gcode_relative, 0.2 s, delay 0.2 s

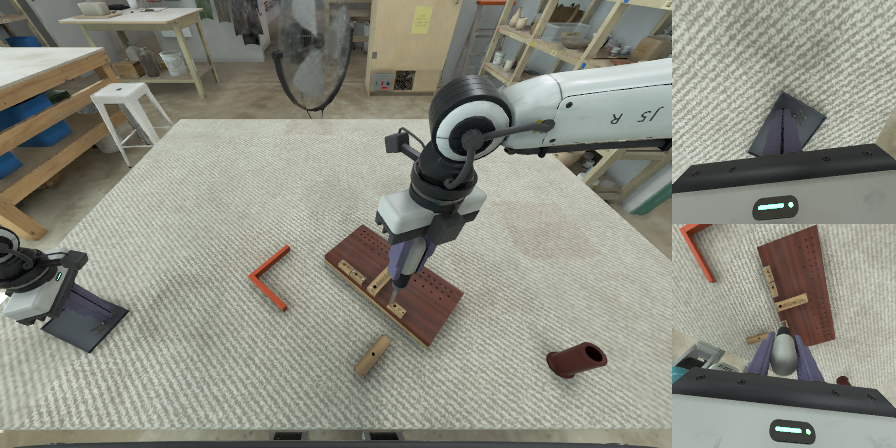R 372 -121 194, 0 0 -100, 34 -94 0, 34. L 360 528 15, 0 0 -100, -94 -34 0, 2. Base. Head 0 48. Camera 149 0 553, 67 0 -74, 0 -100 0

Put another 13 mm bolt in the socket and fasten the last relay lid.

T1 G91 G1 X0.0 Y0.9 Z-2.4 A0.0 B0.0 C0.0 S0.5
T2 G91 G1 X0.2 Y-1.5 Z18.4 A-0.2 B0.0 C0.0 S0.0
